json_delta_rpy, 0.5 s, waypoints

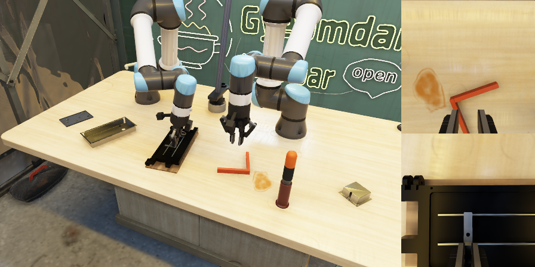R 490 10 86, 3 -21 -98, -99 -15 0, 7. L 521 289 200, 0 0 -100, 0 -100 0, 21. Camera 1407 564 811, -76 -36 -54, -43 90 0

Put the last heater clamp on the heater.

{"right": {"position": {"x": 0.0, "y": -0.1, "z": -5.8}, "rotation": {"roll": 0.1, "pitch": 0.0, "yaw": 0.4}, "grip": 0.00}, "left": {"position": {"x": 0.2, "y": -0.1, "z": 0.0}}}
